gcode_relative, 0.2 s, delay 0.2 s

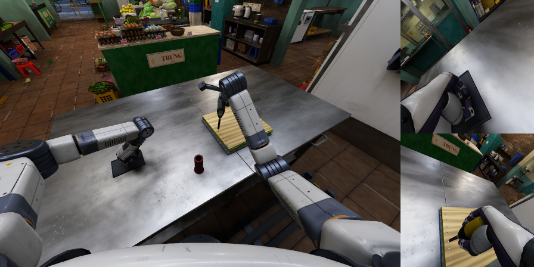R 644 -98 188, 2 5 -100, 98 -17 2, 27, tips 16 24 124, 24 65 125, 5 66 125, -10 43 56, -22 42 51. L 488 354 3, -4 6 -100, 47 -88 -7, 3, tips 18 -34 106, 18 -60 108, 7 -44 74, -10 -41 66, -22 -39 60. Base. Head 0 48. Camera 129 0 598, 67 0 -74, 0 -100 0

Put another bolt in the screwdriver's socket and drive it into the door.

T1 G91 G1 X0.0 Y0.0 Z0.0 A0.0 B0.0 C0.0 S11.7
T2 G91 G1 X0.5 Y-0.1 Z-3.3 A0.0 B-0.2 C0.0 S2.6
